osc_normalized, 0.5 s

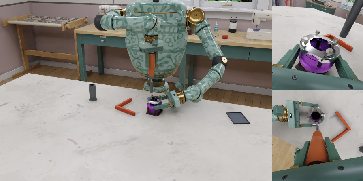R 492 23 251, -1 1 -100, 53 -85 -1, 34. L 527 49 50, 25 -94 -21, -97 -26 0, 80. Base. Camera 1846 183 705, -90 -16 -40, -17 99 -1

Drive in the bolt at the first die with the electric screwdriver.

[0.009, 0.077, -0.003, 0.000, 0.000, 0.000, 0.98, 0.000, 0.000, 0.000, 0.000, 0.000, 0.000, -0.23, 0.000, 0.000, 0.000]
